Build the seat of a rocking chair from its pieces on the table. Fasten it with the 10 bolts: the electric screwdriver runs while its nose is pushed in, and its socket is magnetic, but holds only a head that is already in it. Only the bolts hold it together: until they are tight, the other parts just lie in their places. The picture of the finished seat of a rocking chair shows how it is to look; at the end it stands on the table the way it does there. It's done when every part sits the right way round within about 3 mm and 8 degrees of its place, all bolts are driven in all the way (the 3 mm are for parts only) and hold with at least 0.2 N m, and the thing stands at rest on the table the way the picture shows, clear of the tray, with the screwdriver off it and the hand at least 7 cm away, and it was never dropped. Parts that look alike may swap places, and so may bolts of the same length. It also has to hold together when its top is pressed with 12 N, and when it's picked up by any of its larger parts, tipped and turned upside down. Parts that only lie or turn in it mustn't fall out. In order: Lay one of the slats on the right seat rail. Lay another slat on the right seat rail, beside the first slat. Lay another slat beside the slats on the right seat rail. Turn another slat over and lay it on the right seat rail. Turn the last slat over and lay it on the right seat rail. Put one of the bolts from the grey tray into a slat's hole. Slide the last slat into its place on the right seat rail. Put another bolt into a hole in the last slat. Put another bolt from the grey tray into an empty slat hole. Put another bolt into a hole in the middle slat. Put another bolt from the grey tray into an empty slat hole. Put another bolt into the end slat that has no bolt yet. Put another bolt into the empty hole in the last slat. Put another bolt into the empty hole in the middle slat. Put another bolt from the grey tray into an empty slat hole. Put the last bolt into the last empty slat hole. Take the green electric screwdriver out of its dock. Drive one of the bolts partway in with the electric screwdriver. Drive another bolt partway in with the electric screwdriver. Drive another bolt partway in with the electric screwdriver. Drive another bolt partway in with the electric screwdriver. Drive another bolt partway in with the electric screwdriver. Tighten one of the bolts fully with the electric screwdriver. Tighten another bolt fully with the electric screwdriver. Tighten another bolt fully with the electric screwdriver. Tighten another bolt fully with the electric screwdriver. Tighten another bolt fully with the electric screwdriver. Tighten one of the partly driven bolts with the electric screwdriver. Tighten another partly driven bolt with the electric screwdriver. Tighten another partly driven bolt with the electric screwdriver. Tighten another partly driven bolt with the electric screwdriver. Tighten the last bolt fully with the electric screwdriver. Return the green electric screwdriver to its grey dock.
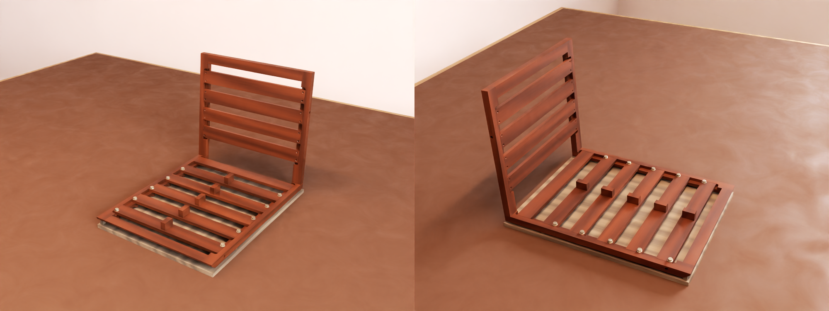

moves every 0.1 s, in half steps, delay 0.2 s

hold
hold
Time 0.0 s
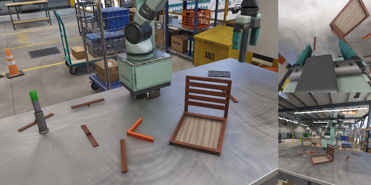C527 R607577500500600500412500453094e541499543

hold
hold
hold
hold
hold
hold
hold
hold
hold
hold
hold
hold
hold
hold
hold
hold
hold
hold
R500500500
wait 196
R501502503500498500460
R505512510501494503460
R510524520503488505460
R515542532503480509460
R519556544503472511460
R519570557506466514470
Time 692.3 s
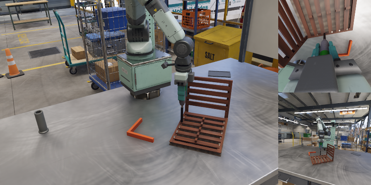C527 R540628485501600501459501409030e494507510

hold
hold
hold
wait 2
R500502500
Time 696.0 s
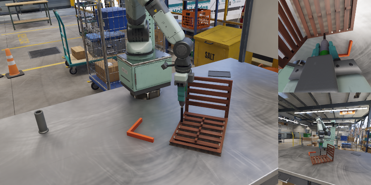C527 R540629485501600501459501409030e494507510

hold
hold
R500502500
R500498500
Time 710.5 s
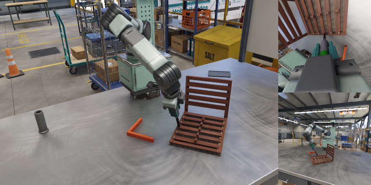C527 R529630461519588543464547419030e473539493

R505480516475500511500
R508480521468500513500
R508484521468500515500
R508488520470500514500
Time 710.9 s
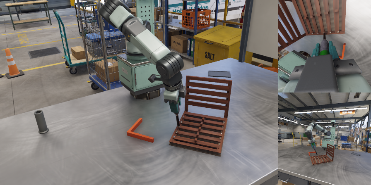C527 R530627464514594531462534414030e473530497

R509492518475500511500
R506496514478500510500
R503500509485500508500
R504502506490500505500
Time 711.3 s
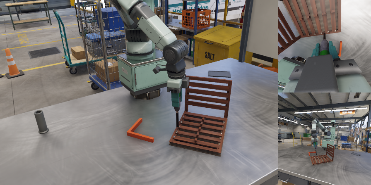C527 R532624468505599509460510409030e480515504

R501502503493500502500
R499500502497500501500
hold
hold
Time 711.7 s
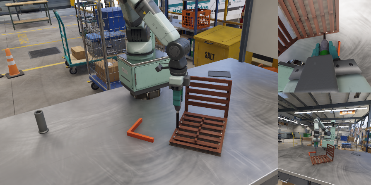C527 R533625469501600500459500409030e485511507

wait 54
R501500498
R499498496
R497498491
R497500489
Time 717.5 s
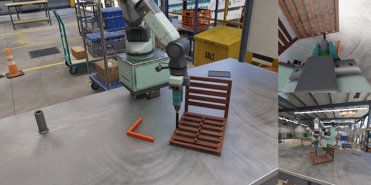C527 R533625469500600500459500409030e485511507

R497502491
R499502491
R500502494
R501502496
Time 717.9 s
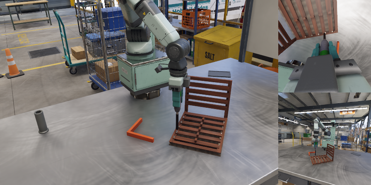C527 R532625467500600500459500409030e485512506

R501504498
R500504500
R500502500
R500502500
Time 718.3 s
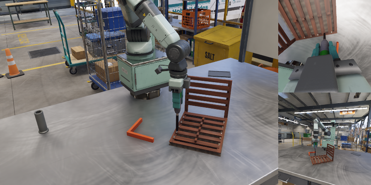C527 R532626466500600500459500409030e485513505

hold
hold
R500500500
hold
